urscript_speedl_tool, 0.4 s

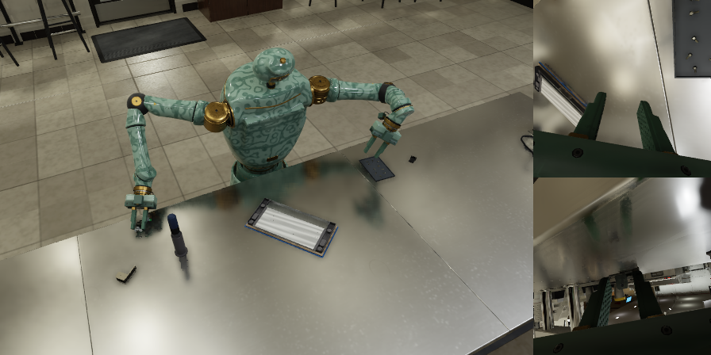R -517 1159 975, -4 48 -88, 100 4 -2, 28. L 406 1037 1247, -46 86 -21, 89 44 -14, 40. Base. Camera 1192, -2 68 73, 100 2 0

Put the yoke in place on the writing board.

speedl(in_tool([0.032, -0.001, 0.016, 0.09, 0.01, 0.13]), a=5) # right
rq_move(193) # right
speedl(in_tool([0.000, 0.000, 0.000, 0.00, 0.00, 0.00]), a=5) # left
rq_move(161) # left
set_base([0.000, 0.000, 0.000])
